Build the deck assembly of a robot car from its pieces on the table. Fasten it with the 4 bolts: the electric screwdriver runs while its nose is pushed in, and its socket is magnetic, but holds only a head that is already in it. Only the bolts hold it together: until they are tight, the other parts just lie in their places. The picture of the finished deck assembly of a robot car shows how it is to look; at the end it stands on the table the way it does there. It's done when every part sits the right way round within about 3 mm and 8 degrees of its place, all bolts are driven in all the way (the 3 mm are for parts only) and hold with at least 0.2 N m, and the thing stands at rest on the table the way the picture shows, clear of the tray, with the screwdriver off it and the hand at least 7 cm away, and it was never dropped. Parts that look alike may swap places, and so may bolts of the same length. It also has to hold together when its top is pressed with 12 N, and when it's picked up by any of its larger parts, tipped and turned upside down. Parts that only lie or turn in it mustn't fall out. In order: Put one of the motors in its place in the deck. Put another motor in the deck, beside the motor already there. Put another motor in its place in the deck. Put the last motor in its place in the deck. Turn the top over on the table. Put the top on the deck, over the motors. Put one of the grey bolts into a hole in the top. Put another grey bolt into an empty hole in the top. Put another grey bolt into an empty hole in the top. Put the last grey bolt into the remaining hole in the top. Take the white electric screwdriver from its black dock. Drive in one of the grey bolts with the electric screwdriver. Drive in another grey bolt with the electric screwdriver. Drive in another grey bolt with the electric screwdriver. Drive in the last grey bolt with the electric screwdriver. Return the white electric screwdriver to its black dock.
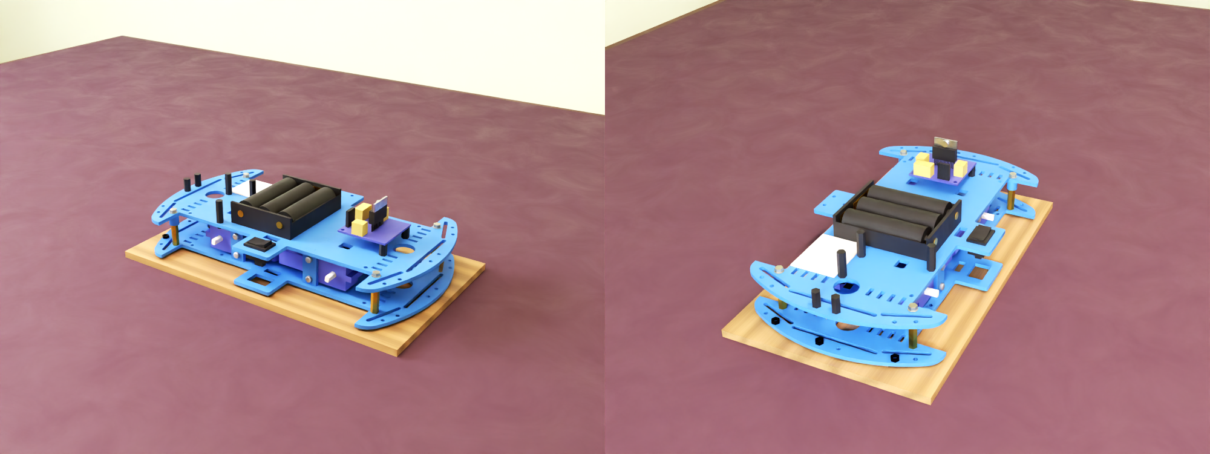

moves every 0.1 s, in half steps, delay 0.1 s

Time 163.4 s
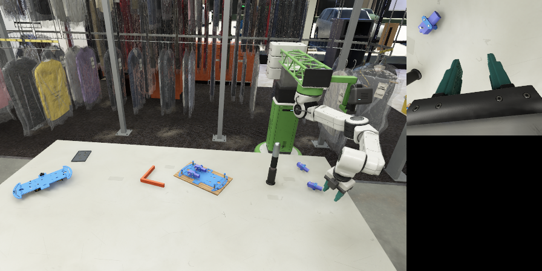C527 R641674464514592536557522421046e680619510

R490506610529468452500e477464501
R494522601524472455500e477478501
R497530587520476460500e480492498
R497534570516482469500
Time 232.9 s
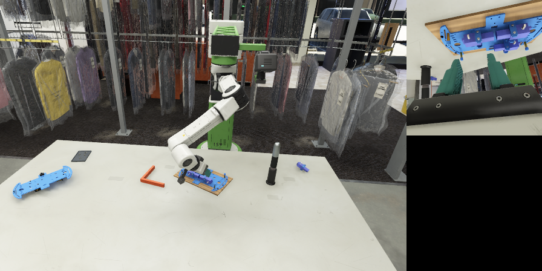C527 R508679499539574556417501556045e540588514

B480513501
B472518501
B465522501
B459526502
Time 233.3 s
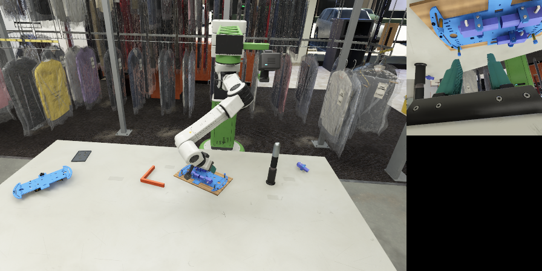C527 R517678511539574556417501556045e549588525

B455529502
B452530502
B451530502
B452530502
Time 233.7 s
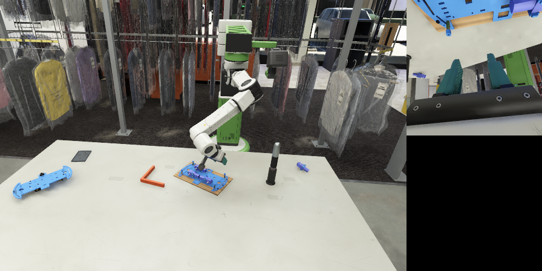C527 R533678530538574556417501555045e565588544

B454529502
B458527502
B464523501
R500500500 B471518501
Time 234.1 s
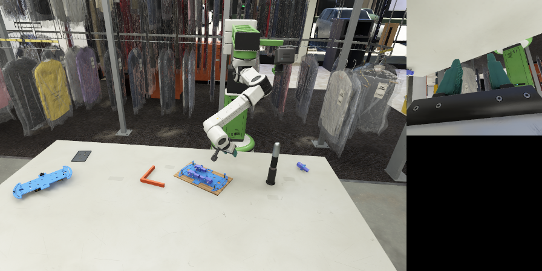C527 R547678547538574556416501555045e579588561

B479513501
B487508501
hold
hold
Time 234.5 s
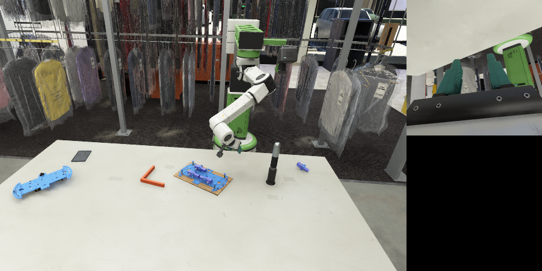C527 R552678553538574556416501555045e584588567

hold
hold
hold
hold
hold
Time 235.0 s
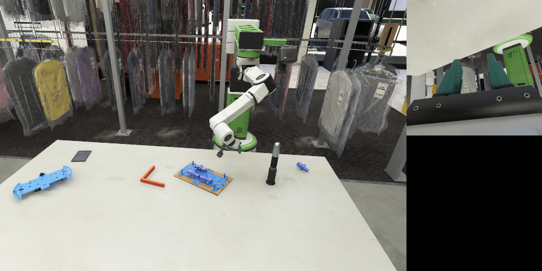C527 R552678553538574556416501555045e584588567

hold
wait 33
R493494502501500502500
R484486504504502507500
R473476506506502514500
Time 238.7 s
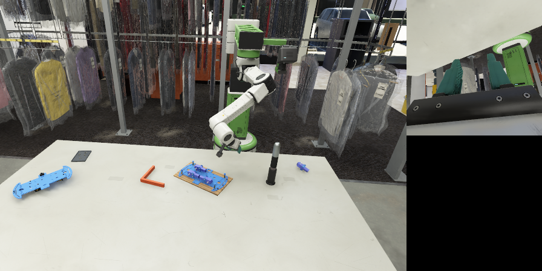C527 R550676553535574557417497555045e584588567

R464468510509502519500
R449456516511504526500
R436446518513506531500
R425436519516506538500
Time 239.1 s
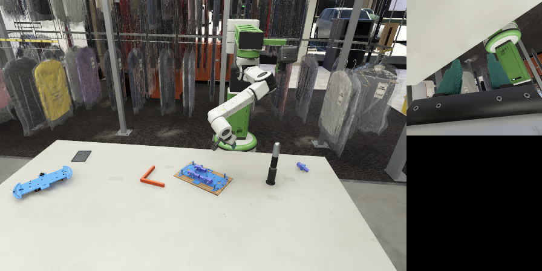C527 R540668556524575561420479557045e585585568

R420430522518506543500
R420424522518506545500
R418422521516506545500
R423418520516506545500
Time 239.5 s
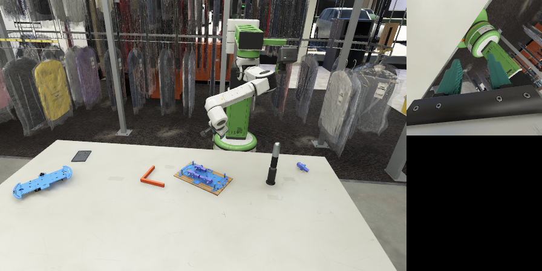C527 R520650561501571570438445556045e586584568

R428414522516508545500
R439408521514508544500
R449404524513510546500
R461402524513510546500
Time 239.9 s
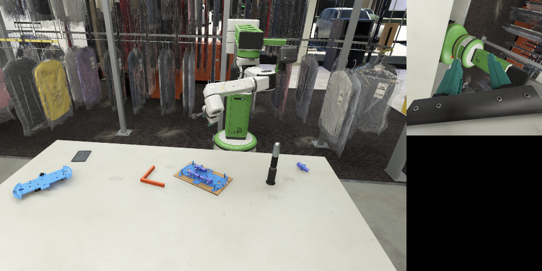C527 R508630565484562577464424554045e586583568

R470400522513512546500e512492502
R475394520511512545500
R475390520511510545500
R478394518511510545500
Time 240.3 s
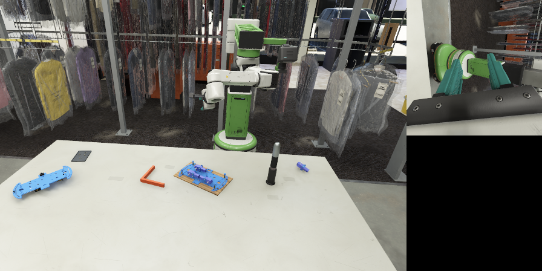C527 R502608569472548583496413549045e589582568

R480396517509510545500
R490396520507510546500
R501394523507512546500
R514394523507512544500e511496504
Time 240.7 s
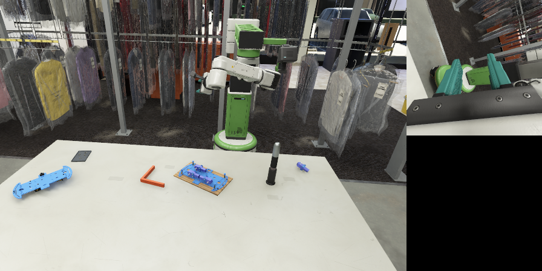C527 R501588573466536587526414545045e590582569

R521396521507514544500
R532396518505514545500
R540398519505514545500
R542400519505514545500e512500502
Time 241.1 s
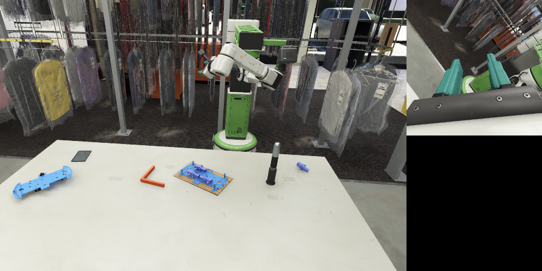C527 R507566577466521592557427538045e592582569

R542400519507512546500
R545400522505512545500
R550404521505512545500
R556408523503512545500e510496503
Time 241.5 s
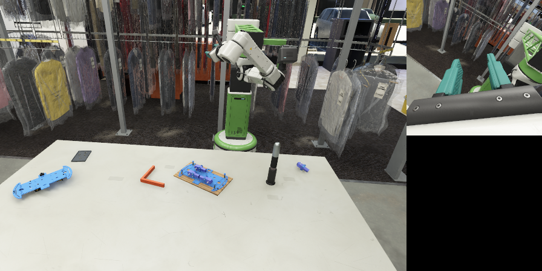C527 R517545582469508595581450530045e594582569

R563416521503510545500
R573422522501512544500
R579428522500514542500
R587434522497514543500
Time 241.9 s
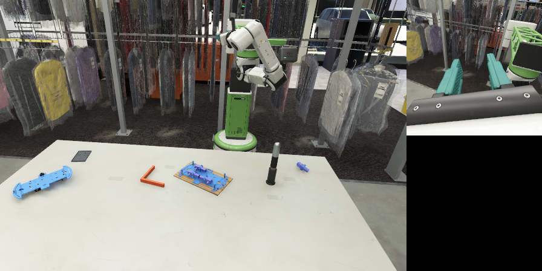C527 R532528587477499597595479522045e597581570

R593440524497514543500e515500505
R594444522499516544500
R594444520501516544500
R592446520503516545500e508502500
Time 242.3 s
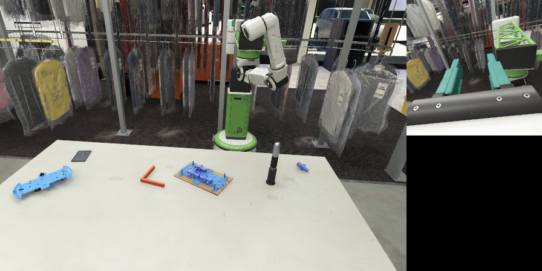C527 R552515592488495599599511512045e599582571

R594452520504514543500
R597458519504512543500
R598466515501512544500
R602474516499512544500e510500503
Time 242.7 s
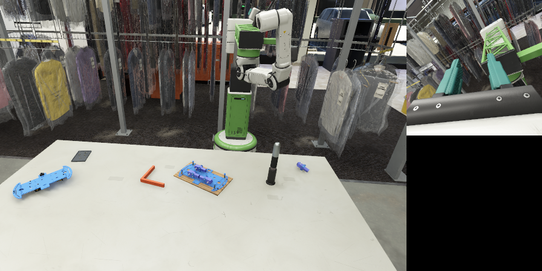C527 R573506596499492600590543504045e601582571

R605484518497514543500
R610496517497514543500
R609506514495514543500e513508504
R610512515495514543500
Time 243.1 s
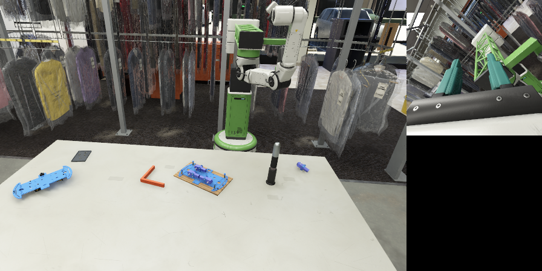C527 R596505599511496599572569495045e604583572

R607512518495516543500
R605512518495518543500
R604514517498520541500e510500503
R604518515498518539500
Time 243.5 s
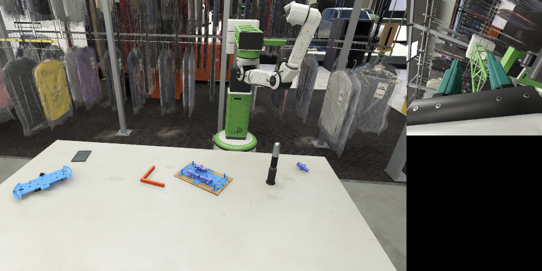C527 R619508603523505597546588485045e606584572

R605522513498518539500
R601532512498518541500
R595542510496518541500
R591552509494518540500
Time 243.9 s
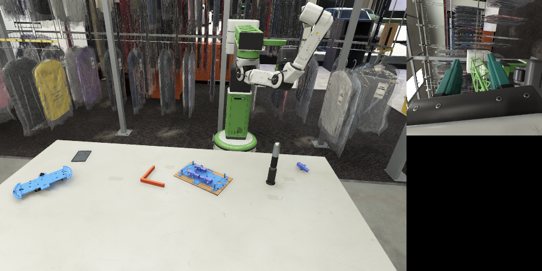C527 R643516606533517593512597479045e608585573

R588558508494516540500e491504495
R586566507492516539500
R584572507490518541500
R582574504490520541500
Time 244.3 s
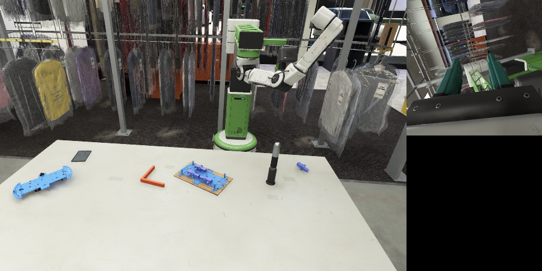C527 R659529608536531588483595474045e607586573

R580574504492520539500
R577576502491520537500
R573580499491522537500e496492499
R566582497489522536500
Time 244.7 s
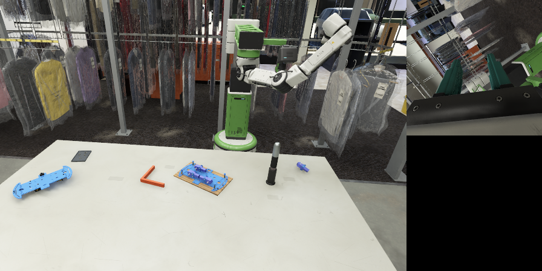C527 R676545609537547580453584472045e608586573

R558586495489522536500
R552592493486522538500
R543596488486522538500
R534600483484520537500
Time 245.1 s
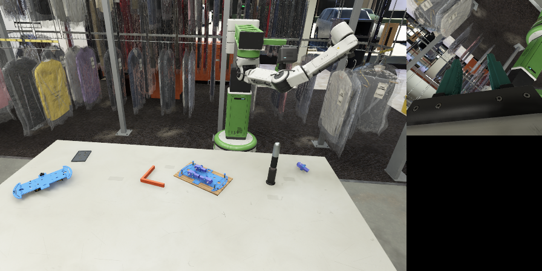C527 R688565607534564569428565475045e609585573

R527604481484520537500
R524606482483520537500e498494499
R526604483481520534500
R524604482481522534500
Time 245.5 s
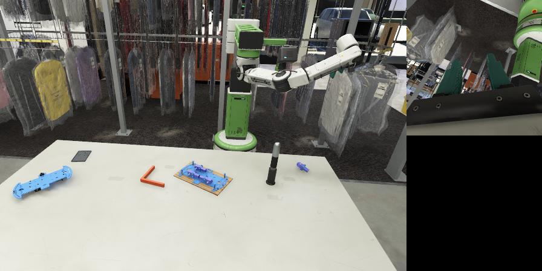C527 R694588603523579556411540480045e610585574

R520604481481522534500
R511602478477522533500
R503600476476522532500
R494598471476522532500
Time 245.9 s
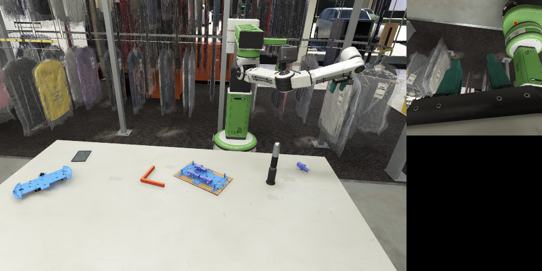C527 R696610599510591540401514492045e613586575

R487598467476520532500
R478600464474520532500
R472600462471520533500
R469600459469520532500
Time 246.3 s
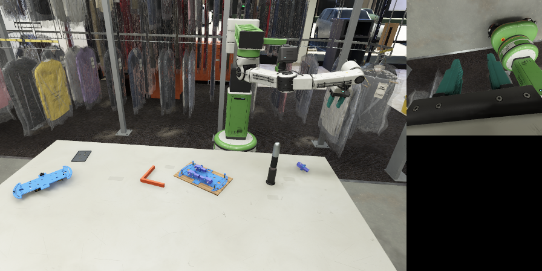C527 R692635590489598518401487509045e616588576

R469594459470518529500
R477560472480510517500
R490520491492504506500
R498500499
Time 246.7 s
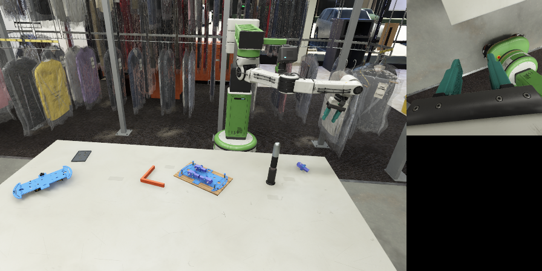C527 R688646585480598508404478518045e618590577

hold
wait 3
R491520489493504508500
R475556472480510519500
R460578454469514526500e516502509
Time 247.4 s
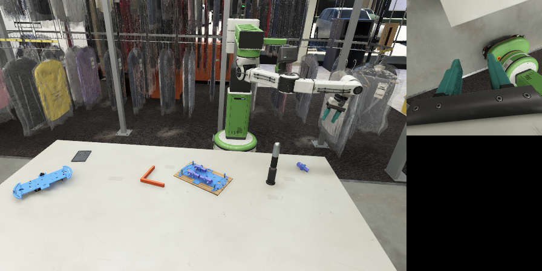C527 R687649583476597505405475521045e619591577

R448576444462516528500
R441566438460516528500
R436560435458512527500
R433556431458510527500
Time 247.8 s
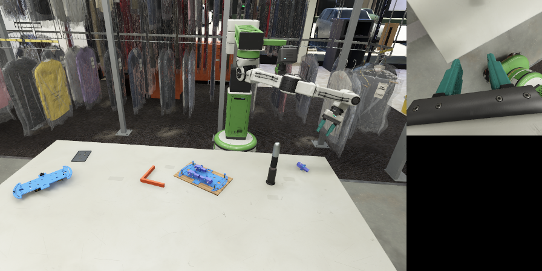C527 R675665571456588483415465540045e622592579

R431550433456510526500
R432548435458508523500
R435548438463506520500
R445546448468506517500
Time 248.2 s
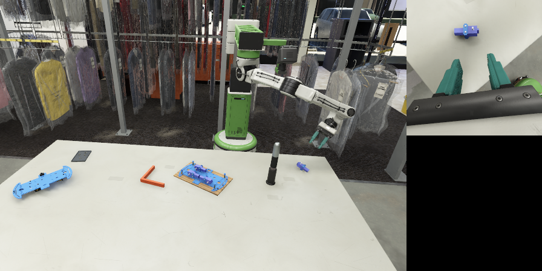C527 R659677555438568460425466557045e623597580

R454542459474504515500
R467536471480502511500
R477530480488500507500
R485524487493500502500
